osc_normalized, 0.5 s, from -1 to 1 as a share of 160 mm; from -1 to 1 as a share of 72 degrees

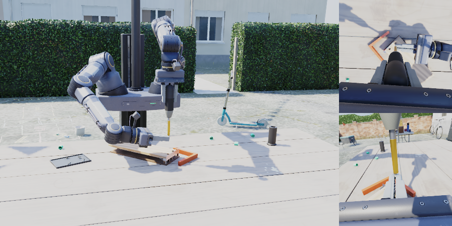R 612 25 108, 0 99 -15, 100 0 0, 2. L 613 35 276, 0 0 -100, -5 -100 0, 36. Base. Camera 1902 -309 538, -94 25 -23, 25 97 2

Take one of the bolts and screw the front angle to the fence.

[0.001, 0.001, 0.002, 0.000, 0.000, 0.000, 1.00, -0.006, 0.003, 0.003, 0.000, 0.001, -0.290, 0.64, 0.000, 0.000, 0.000]
